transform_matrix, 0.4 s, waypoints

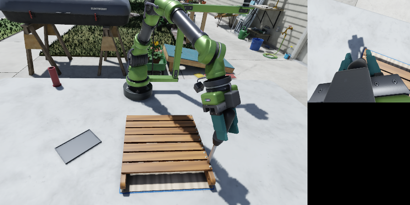R 531 252 219, 47 27 -84, 50 -86 0, 38. Camera 838 10 551, -80 8 -60, 7 100 5
matrix: 0.728 0.503 0.466 0.531 0.425 -0.864 0.269 0.252 0.538 0.002 -0.843 0.219; gripper: 0.038

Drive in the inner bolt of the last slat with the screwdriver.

matrix: 0.731 0.502 0.462 0.531 0.426 -0.865 0.266 0.252 0.533 0.002 -0.846 0.212; gripper: 0.000
